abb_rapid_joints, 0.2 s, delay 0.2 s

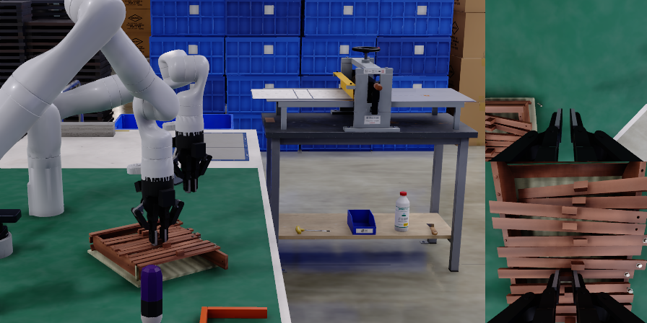R joints 12 41 -35 104 32 45 60, 420 -73 77, -1 0 -100, 83 56 0, 17. L joints -24 76 -99 101 -106 -96 -24, 482 198 125, 0 0 -100, 82 57 0, 11. Camera 585 -1731 669, 2 97 -24, 100 -2 0
T_ROB_R: MoveAbsJ [12.1,41.1,-35.3,104.4,32.1,44.9,59.8], vmax, fine, tool0;
T_ROB_R: g_MoveTo 17.0;
T_ROB_L: MoveAbsJ [-23.6,75.8,-99.2,101.2,-105.7,-95.8,-24.2], vmax, fine, tool0;
T_ROB_L: g_MoveTo 11.2;

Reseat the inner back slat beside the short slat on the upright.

T_ROB_R: MoveAbsJ [10.5,40.0,-37.6,103.3,31.7,47.6,60.4], vmax, fine, tool0;
T_ROB_R: g_MoveTo 11.2;
